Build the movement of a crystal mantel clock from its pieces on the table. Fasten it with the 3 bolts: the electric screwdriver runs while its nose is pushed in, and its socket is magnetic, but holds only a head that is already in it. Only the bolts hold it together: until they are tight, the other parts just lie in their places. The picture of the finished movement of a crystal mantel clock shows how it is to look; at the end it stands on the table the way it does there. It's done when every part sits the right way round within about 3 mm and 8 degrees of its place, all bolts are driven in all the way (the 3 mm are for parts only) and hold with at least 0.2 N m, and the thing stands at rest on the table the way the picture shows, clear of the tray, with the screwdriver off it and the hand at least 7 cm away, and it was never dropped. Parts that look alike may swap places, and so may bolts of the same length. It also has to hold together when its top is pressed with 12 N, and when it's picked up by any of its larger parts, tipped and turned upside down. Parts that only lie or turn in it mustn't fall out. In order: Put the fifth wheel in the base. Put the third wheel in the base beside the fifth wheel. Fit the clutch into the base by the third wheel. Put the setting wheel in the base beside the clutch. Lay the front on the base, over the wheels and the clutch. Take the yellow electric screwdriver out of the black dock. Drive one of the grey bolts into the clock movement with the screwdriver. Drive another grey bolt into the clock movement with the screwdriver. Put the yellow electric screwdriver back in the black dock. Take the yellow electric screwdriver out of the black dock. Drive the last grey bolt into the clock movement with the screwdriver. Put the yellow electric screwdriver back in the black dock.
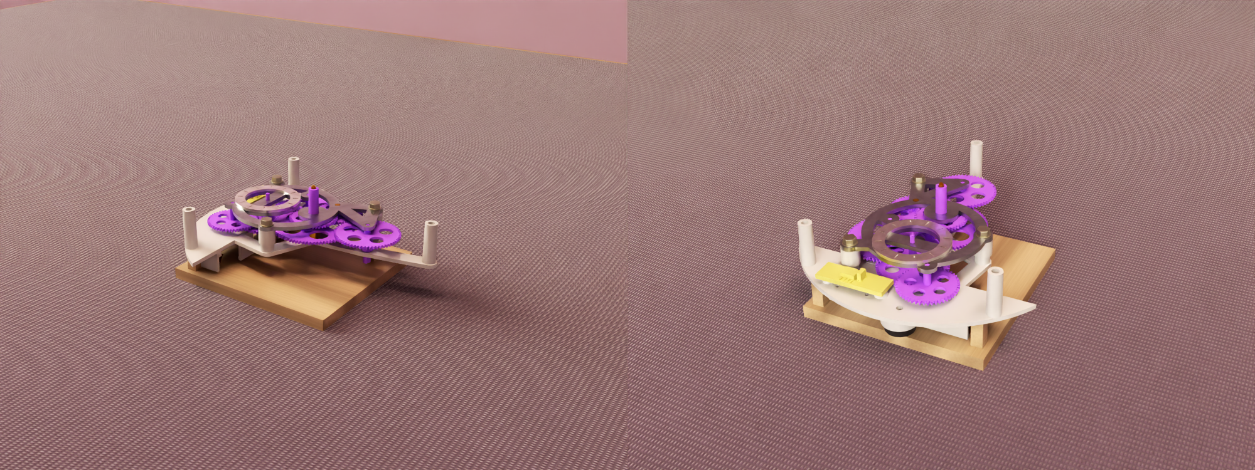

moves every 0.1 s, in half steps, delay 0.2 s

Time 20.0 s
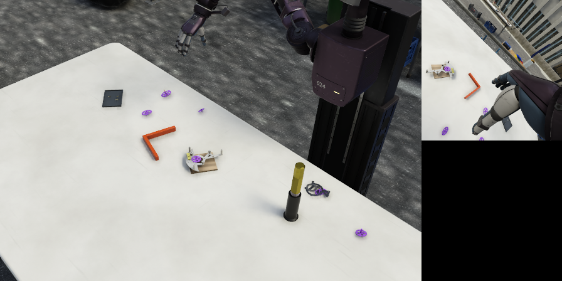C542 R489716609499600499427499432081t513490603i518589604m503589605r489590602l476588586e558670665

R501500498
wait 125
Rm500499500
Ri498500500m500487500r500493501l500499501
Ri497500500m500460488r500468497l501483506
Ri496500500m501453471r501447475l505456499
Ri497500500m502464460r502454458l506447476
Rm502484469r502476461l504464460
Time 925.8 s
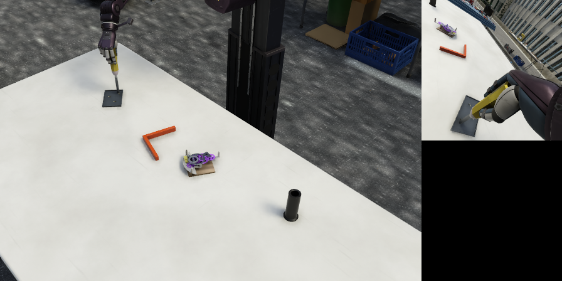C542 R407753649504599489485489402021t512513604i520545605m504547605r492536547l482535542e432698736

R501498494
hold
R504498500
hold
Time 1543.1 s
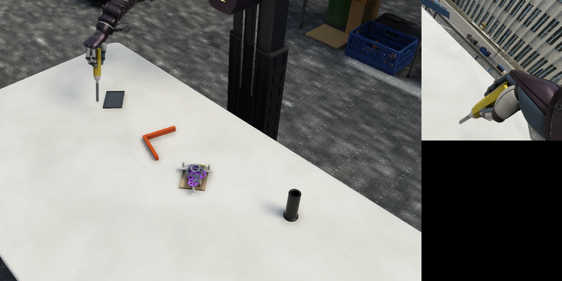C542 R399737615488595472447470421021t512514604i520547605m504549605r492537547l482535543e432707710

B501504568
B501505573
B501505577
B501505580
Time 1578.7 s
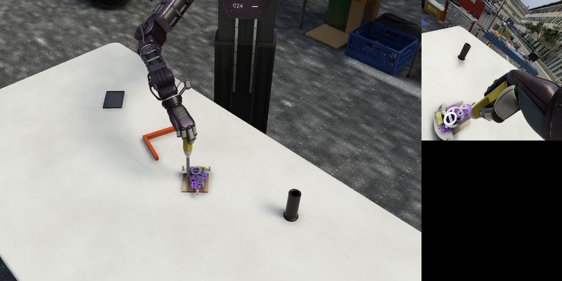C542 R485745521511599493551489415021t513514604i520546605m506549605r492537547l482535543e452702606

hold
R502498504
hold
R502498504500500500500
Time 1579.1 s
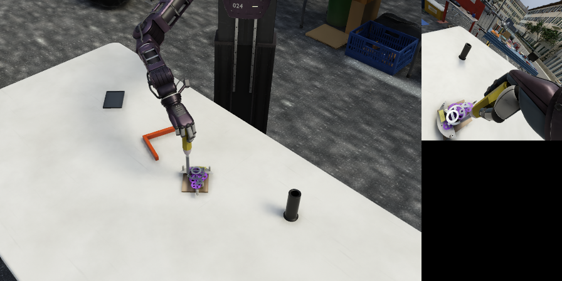C542 R485745522511599493551488414021t513514604i520546605m506549605r492537547l482535543e450703608

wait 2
Rt500512499
hold
Re509512501
hold
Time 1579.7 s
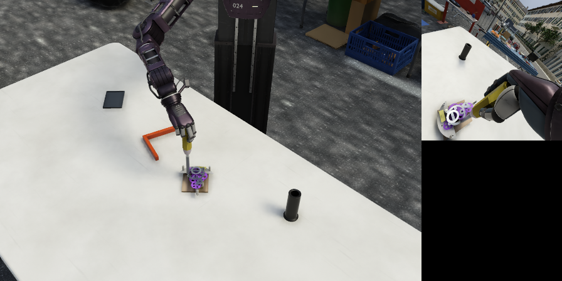C542 R485745522511599493551488415021t513514604i520546605m506549605r492537547l482535543e450703608

hold
hold
hold
hold
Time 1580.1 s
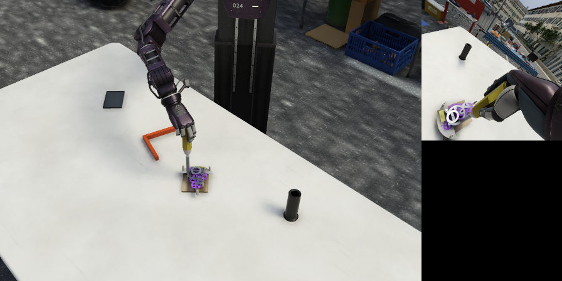C542 R485745522511599493551488415021t513514605i520546605m506549605r492537547l482535543e451704608

hold
hold
hold
Rt501511498
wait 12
Rt500512498
hold
hold
hold
hold
hold
hold
hold
hold
hold
Rm499493497
hold
hold
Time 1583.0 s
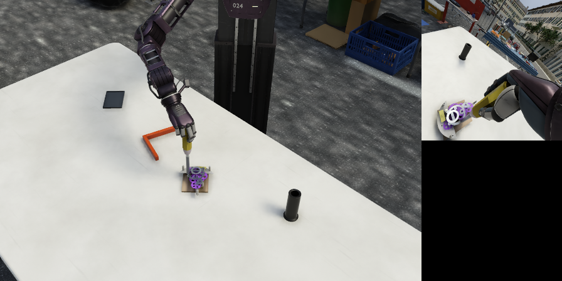C542 R485745522511599493551488415021t514514605i520546605m506549605r492537547l482535543e451704608

hold
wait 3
Rt499511498
hold
hold
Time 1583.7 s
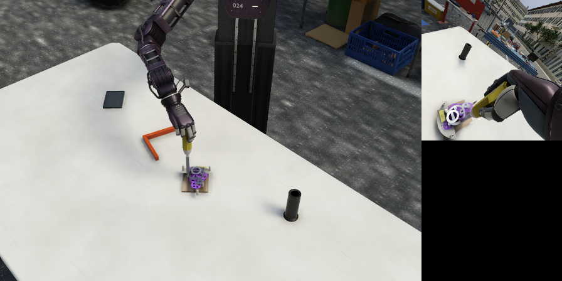C542 R485745522511599493551488415021t514514604i520546605m505549605r492537547l482535543e451704608

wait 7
Rt500516497i499495498m499491496
R503500502t501519496i499494497m499490495
R503502502t501522495i498491497m499487495
hold
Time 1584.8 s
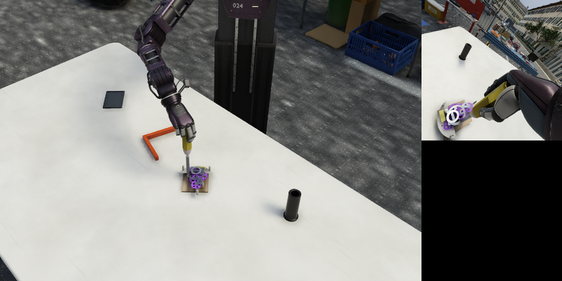C542 R485745522511599493551488415021t513514604i520546605m505549605r492537547l482535543e451704608

R502504501
hold
hold
R502504501500502500500
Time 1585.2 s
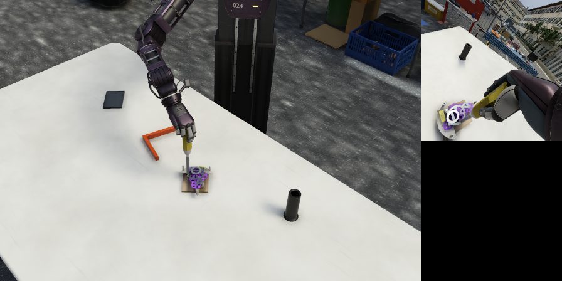C542 R485745522511599493551488415020t513514604i520545605m504548606r492537547l482535543e451704608

hold
hold
R501504503
hold
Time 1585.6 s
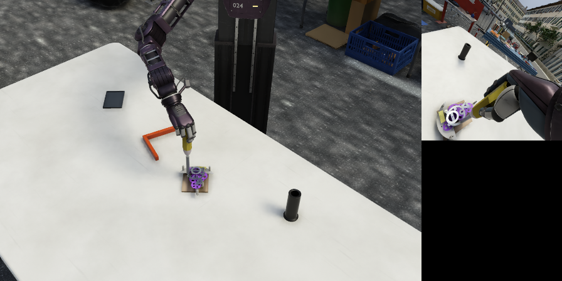C542 R485745522511599492550488414020t514514604i520545605m504548606r492537547l482535543e452705608

Rt500522494
R502506501
Rt500522495
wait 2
R500504500
R500504500502502501500
Rt499522495
hold
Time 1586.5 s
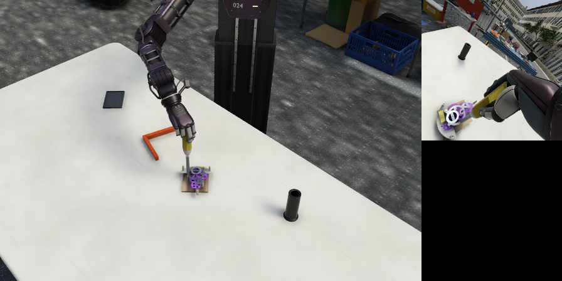C542 R485745522511599492550488414020t514514604i520545605m504548606r492537547l482535543e452705609

hold
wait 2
R503506502
hold
hold
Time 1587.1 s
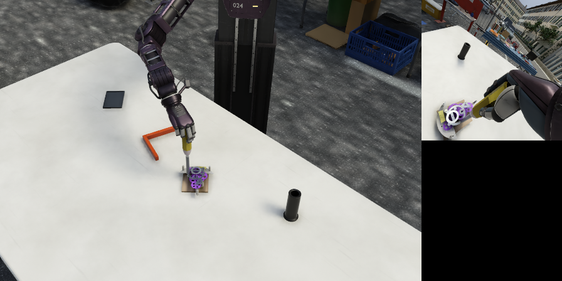C542 R485745522511599493549488414020t513514604i520545605m504548606r492537547l482535543e452705608

hold
Rm500487494
hold
R502506501
